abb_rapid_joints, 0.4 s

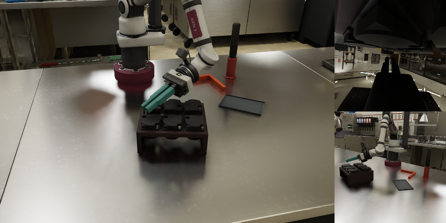R joints -25 55 98 -108 84 -55, 490 -22 123, 46 -82 -34, 87 49 -1, 6. Camera 1201 -133 531, -84 19 -51, 22 98 1
MoveAbsJ [-24.8,54.6,97.6,-107.5,83.9,-54.8], vmax, fine, tool0;
g_MoveTo 6.4;

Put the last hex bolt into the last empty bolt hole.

MoveAbsJ [-24.3,56.3,97.4,-109.4,84.2,-52.2], vmax, fine, tool0;
g_MoveTo 7.0;
